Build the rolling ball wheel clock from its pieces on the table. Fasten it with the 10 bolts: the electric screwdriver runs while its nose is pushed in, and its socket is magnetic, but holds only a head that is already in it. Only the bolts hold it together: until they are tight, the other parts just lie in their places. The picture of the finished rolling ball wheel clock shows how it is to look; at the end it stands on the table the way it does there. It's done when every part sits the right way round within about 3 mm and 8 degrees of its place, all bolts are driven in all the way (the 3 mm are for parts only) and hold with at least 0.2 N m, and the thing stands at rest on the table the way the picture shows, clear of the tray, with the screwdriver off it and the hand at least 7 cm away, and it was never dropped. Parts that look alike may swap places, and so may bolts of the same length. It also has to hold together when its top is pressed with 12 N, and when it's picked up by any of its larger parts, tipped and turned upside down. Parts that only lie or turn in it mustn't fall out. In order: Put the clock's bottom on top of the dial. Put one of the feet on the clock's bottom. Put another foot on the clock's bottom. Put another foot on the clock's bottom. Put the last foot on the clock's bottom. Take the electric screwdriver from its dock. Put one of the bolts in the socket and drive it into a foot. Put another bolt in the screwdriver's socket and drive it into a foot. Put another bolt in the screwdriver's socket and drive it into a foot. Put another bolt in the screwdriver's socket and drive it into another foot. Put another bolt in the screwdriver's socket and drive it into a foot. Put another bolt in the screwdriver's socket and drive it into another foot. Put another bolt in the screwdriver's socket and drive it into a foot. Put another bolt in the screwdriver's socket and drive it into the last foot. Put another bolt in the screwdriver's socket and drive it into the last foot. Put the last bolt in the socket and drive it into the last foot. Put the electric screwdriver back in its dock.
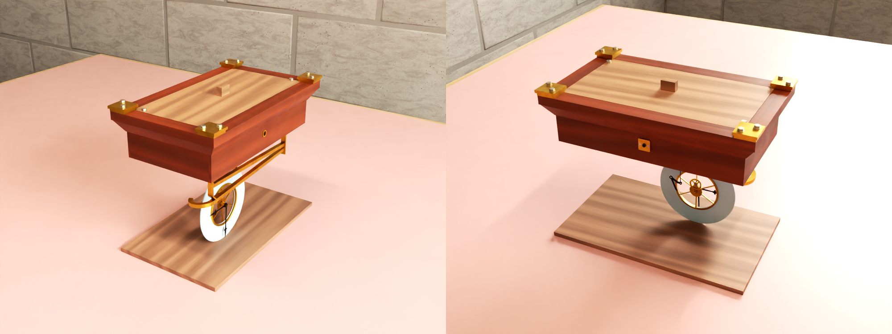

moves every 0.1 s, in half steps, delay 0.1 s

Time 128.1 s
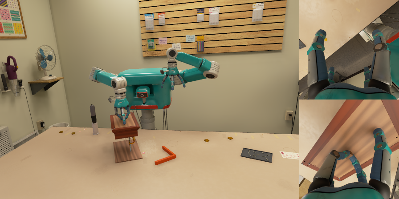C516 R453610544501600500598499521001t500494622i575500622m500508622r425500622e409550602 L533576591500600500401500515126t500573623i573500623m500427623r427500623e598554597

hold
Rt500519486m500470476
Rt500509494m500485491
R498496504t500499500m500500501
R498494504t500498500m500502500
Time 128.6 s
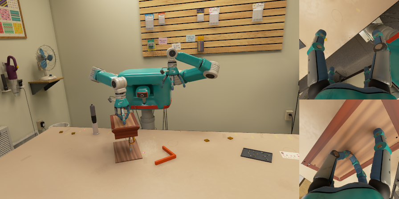C516 R453610544501600500598499521001t500494622i575500622m500509622r425500622e409550602 L533576591500600500401500515126t500573623i573500623m500427623r427500623e598554597

Rt500497500m500503500
Rt500497499m500503499
Rt500490500i508500496m500509499r492500496
Rt500488501i512500494m500512500r488500494
R502494501i513500492m500509500r487500492
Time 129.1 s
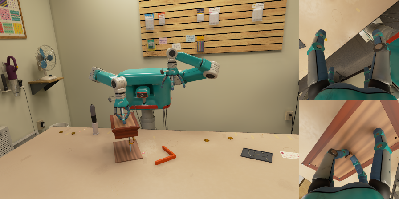C516 R453610545501600500598499521015t500486622i579500621m500515622r421500621e409550602 L533576591500600500401500515126t500573623i573500623m500427623r427500623e598554597

R502488501i510500493m500505501r490500493
R502482501
R502470501t500499500i505500496r495500496
R502458501
R501454503
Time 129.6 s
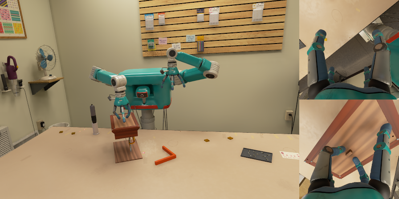C516 R453605544501600500598499521030t500479623i588500615m500522623r412500615e410548603 L533576591500600500401500515126t500573623i573500623m500427623r427500623e598554597

R501460503
R501474503i504500497r496500497
R501486503
hold
Ri503500497r497500497
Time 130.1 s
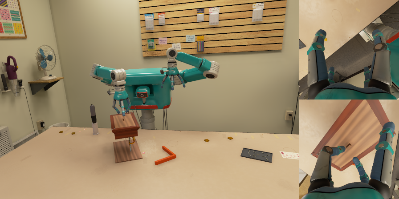C516 R453598545501600500598499521030t500478623i592500613m500522623r408500613e411545604 L533576591500600500401500515126t500573623i573500623m500427623r427500623e598554597

Ri503500497r497500497
Ri503500497r497500497
Ri504500496r496500496
hold
hold
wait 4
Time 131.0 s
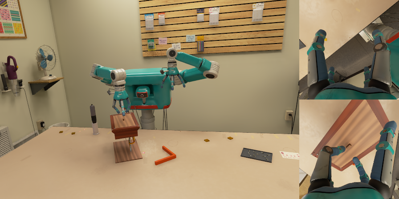C516 R453598545501600500598499521030t500478623i592500612m500522623r408500612e411545604 L533576591500600500401500515126t500573623i573500623m500427623r427500623e598554597

hold
hold
hold
hold
hold
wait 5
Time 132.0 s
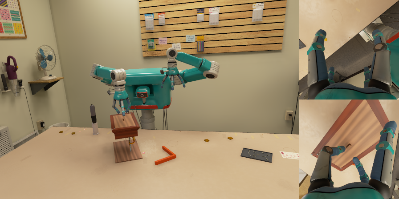C516 R453598545501600500598499521030t500478623i592500612m500522623r408500612e411545604 L533576591500600500401500515126t500573623i573500623m500427623r427500623e598554597

hold
hold
hold
hold
hold
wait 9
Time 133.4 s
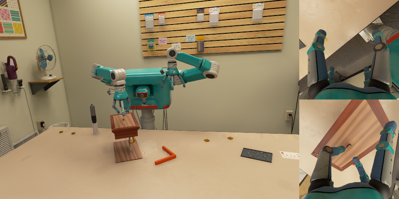C516 R453598545501600500598499521030t500478623i592500612m500522623r408500612e411545604 L533576591500600500401500515126t500573623i573500623m500427623r427500623e598554597

hold
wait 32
Ri503500497r497500497
Rt500497501m500503501
Rt500484504m500516504
Rt500469504m500534504
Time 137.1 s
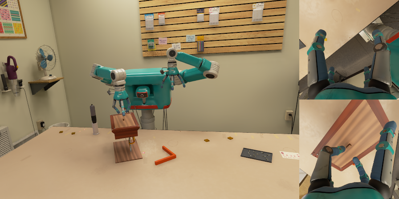C516 R453598545501600500598499521033t500477624i592500612m500523624r408500612e411545604 L533576591500600500401500515126t500573623i573500623m500427623r427500623e598554597

Rt500455500i506500495m500544500r494500495
Rt500465497m500537496
Rt500479496m500523495
Rt500490497i502500498r498500498
Rt500495498
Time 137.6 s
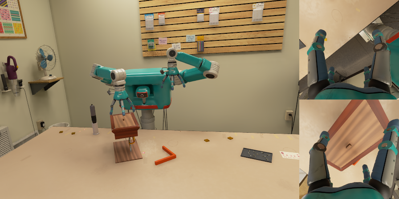C516 R453598545501600500598499521126t500430624i597500608m500570624r403500608e411545604 L533576591500600500401500515126t500573623i573500623m500427623r427500623e598554597

hold
Rt500500499
Rt500501500
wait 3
Rt500502500m500499500
R493498501500498500500t500511500m500490500
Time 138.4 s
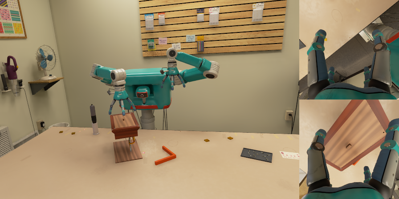C516 R453598545501600500598499521126t500428623i596500608m500572623r404500608e411545604 L533576591500600500401500515126t500573623i573500623m500427623r427500623e598554597

R480498500500494500500t500512500m500488500
R460496496500486500500t500511500m500489500
R444494493500480500500t500508500m500490499
R426494489499474502500t500506500m500490500
R412492487501470503500t500505500m500489500
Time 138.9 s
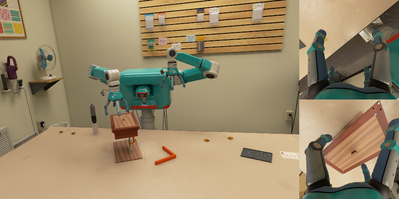C516 R441598542500600500593500536099t500444623i596500608m500556623r404500608e403546604 L533576591500600500401500515126t500573623i573500623m500427623r427500623e598554597

R405492488501468503500t500505500m500489500
R402494489499468502500t500506500m500489499
R403502492501468503500t500507500m500489495
R409508493501468503500t500508500m500488492
R417516490501466503500t500508499m500487489
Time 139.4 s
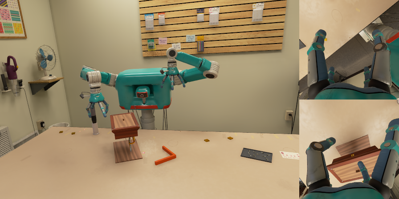C516 R414599539498600501578501563073t500453623i596500608m500539620r404500608e390549607 L533576591500600500401500515126t500573623i573500623m500427623r427500623e598554597

R424520488501466503500t500507497m500488492
R437536490501468503500t500508494m500496495
R456552491499468502500t500510491m500497498
R476570494501468503500t500512490m500498499
R494582499501468503500t500510496m500497499
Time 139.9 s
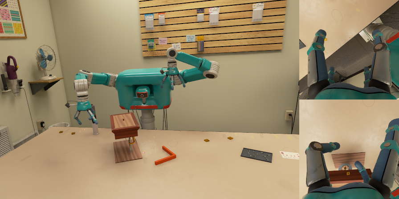C516 R399612536496600501555501584048t500467615i596500608m500529611r404500608e386557606 L533576591500600500401500515126t500573623i573500623m500427623r427500623e598554597

R505588504502466501500t500505501i497500502m500490496r503500502
R510588507502468501500t500507500i495500504m500482491r505500504
R513586506501470503500t500512494i495500504m500478487r505500504
R511584505501472503500t500511492i495500504m500486492r505500504
R513574506500478500500t500497499i504500497m500513507r496500497
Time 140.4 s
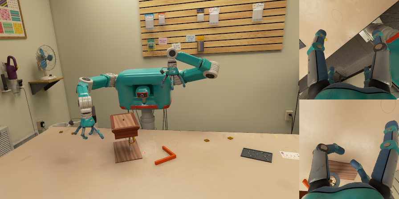C516 R402637537494600502527500596013t500482609i591500612m500508601r409500612e386570604 L533576591500600500401500515126t500573623i573500623m500427623r427500623e598554597

R512560507500486500500t500492502
R515548506500492500500i505500496r495500496
R515538505t500496501
R515534505
R517534505
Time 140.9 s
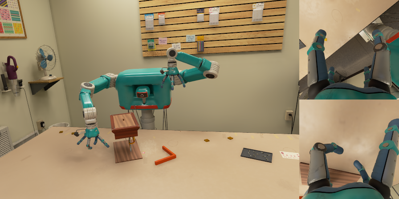C516 R406652538494600502520499598039t500473611i596500609m500526611r404500609e388577603 L533576591500600500401500515126t500573623i573500623m500427623r427500623e598554597

R515530506
R512526507
R511520505
R508512501
R504504500
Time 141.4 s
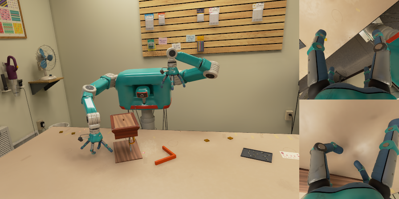C516 R409659539494600502520500598040t500473611i596500608m500526611r404500608e390581603 L533576591500600500401500515126t500573623i573500623m500427623r427500623e598554597

hold
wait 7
R499498502
hold
R501500503
R501502503
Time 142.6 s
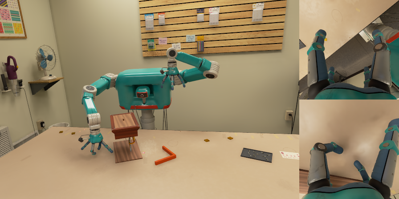C516 R409659539494600501520500598040t500473611i596500608m500526611r404500608e390582603 L533576591500600500401500515126t500573623i573500623m500427623r427500623e598554597

R503506503
R505506504
R507502503
R510498502
R510498502
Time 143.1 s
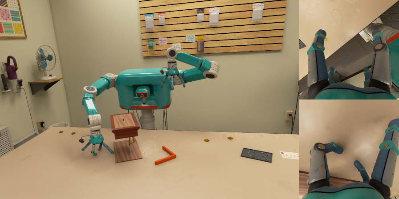C516 R410661539494600502520500598040t500473611i596500608m500526611r404500608e391583603 L533576591500600500401500515126t500573623i573500623m500427623r427500623e598554597

R511498505
R514498508
R517498510r499500499
R520498513
R526500516r498500498e503490497
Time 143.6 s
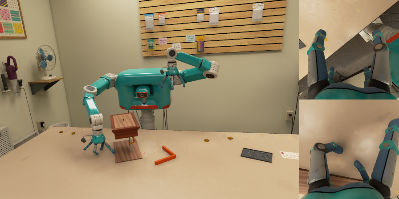C516 R413661540495600501521500598040t500473611i596500608m500526611r404500609e391582603 L533576591500600500401500515126t500573623i573500623m500427623r427500623e598554597

R519498513r500500499
R519496513
R518496514r501500501
R521498516
R522498514r498500499
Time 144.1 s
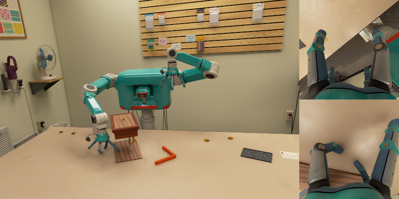C516 R419661544495600501520500598040t500473611i596500608m500526611r403500607e391579602 L533576591500600500401500515126t500573623i573500623m500427623r427500623e598554597

R521496512r501500501
R519496511r502500502
R519496511r503500503
R523498512
R523502512
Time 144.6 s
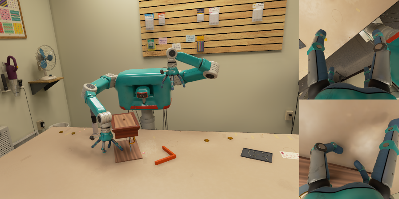C516 R424661547495600501521500598040t500473611i596500608m500526611r403500608e391578602 L533576591500600500401500515126t500573623i573500623m500427623r427500623e598554597

R522504514r501500501
R523504517r499500499
R522500514r501500501
R525498513r499500499
R526498516r499500499
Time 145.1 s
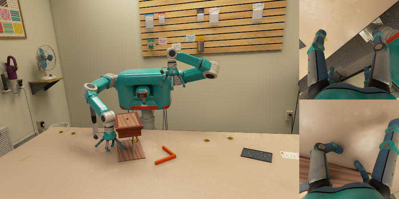C516 R429661550495600501521500598040t500473611i596500608m500526611r402500607e392578602 L533576591500600500401500515126t500573623i573500623m500427623r427500623e598555597

R498498499499500502500r501500501
hold
hold
Rr502500502 L501498503
hold
hold
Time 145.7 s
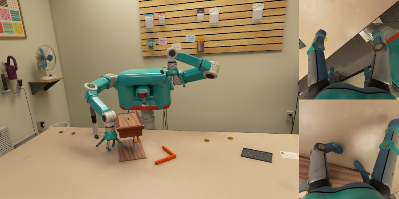C516 R429661550495600501520500598040t500473611i596500608m500526611r402500607e392578602 L533576591500600500401500515126t500573623i573500623m500427623r427500623e598555597

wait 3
Rr502500501
Rr502500501
Rr503500501
Rr504500502
Rr504500502
Rr504500502
Rr499500498
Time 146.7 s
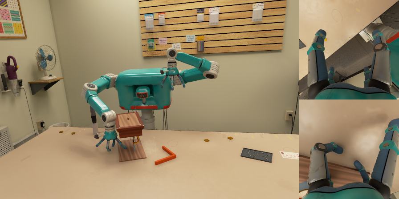C516 R429661549496600501520500598040t500473611i596500608m500526611r406500610e392578602 L533576591500600500401500515126t500573623i573500623m500427623r427500623e598555597

Rr498500497
Rr498500496
Rr498500496
Rr498500496
Rr498500496
Rr497500495
Rr496500494
Rr496500494
Rr499500496
Rr498500496
Rr497500495
Rr497500494
Rr496500493
Rr495500493
Rr497500496
Rr501500500
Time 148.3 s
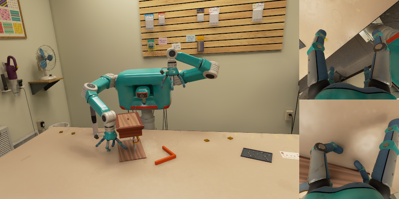C516 R429661549495600501520500598040t500473611i596500608m500526611r403500608e392578602 L533576591500600500401500515126t500573623i573500623m500427623r427500623e598555597

Rr502500502
Rr502500502
Rr503500502
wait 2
R501498503r503500502
Rr503500502
Rr503500502
Rr499500498
Rr498500497
Rr498500497
Rr498500497
Rr498500497
Rr502500500
Rr502500500
Rr502500500
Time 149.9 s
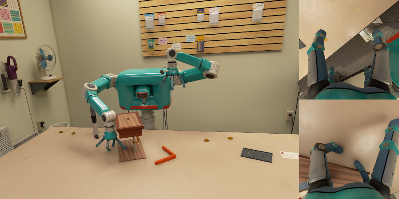C516 R429661549495600501520500598040t500473611i596500608m500526611r405500610e392578602 L533576591500600500401500515126t500573623i573500623m500427623r427500623e598555597

Rr502500499
Rr497500495
Rr496500494
Rr495500493
Rr498500496
Rr498500495
Rr497500495
Rr497500494
Rr496500493
Rr496500493
Rr495500492
Rr495500492
Rr501500500
Rr503500503
